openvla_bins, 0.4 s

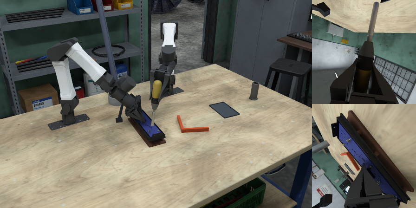R -59 79 1520, 71 61 36, -69 52 50, 0. L -4 -22 1367, -35 67 -65, 94 24 -25, 36. Camera 853, 0 -88 -48

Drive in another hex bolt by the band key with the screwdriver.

128 128 128 128 128 128 0 124 133 139 114 160 161 89
